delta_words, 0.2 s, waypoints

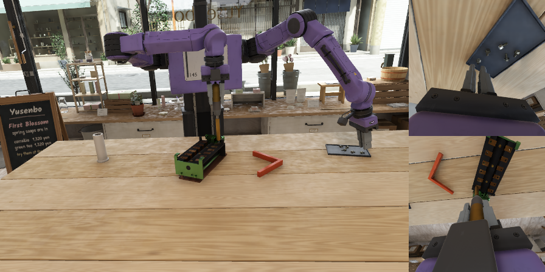R 29 234 990, 1 100 1, -100 1 -2, 30. L 578 433 981, 24 97 3, -14 0 99, 12. Base. Camera 475, -2 35 94, 100 6 0

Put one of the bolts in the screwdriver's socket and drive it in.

R left 1 down 1 close 30 L right 0 B500500500
